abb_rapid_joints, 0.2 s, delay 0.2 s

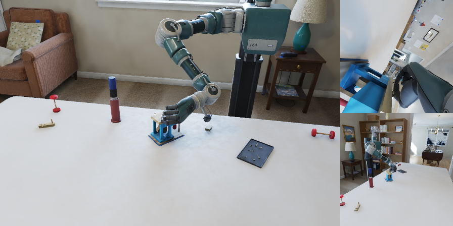R joints 89 49 -125 100 10 -95 45, 576 -396 118, 2 -97 -24, 100 2 -2, 0, tips 17 40 106, 19 53 108, 7 44 71, -10 40 63, -22 40 57. Torso joints 645. Base. Camera 1442 -235 662, -85 -12 -51, -15 99 1
MoveAbsJ [88.9,48.6,-125.0,99.8,10.1,-95.4,44.7], vmax, fine, tool0;
g_MoveTo 0.0;
Set_thumb [17.4,40.4,106.0];
Set_index [18.9,53.4,107.7];
Set_middle [6.7,43.7,71.1];
Set_ring [-9.8,40.3,62.9];
Set_little [-21.6,40.1,56.9];
Set_torso [644.6];
Set_base [0.0,0.0,0.0];

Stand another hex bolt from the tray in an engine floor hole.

MoveAbsJ [88.8,48.6,-125.0,99.8,10.3,-95.6,44.6], vmax, fine, tool0;
Set_thumb [17.4,40.4,105.3];
Set_index [18.8,52.0,107.2];
Set_middle [6.6,43.8,71.3];
Set_ring [-9.9,40.3,62.8];
Set_little [-21.1,39.6,56.5];
Set_base [0.0,0.1,0.0];
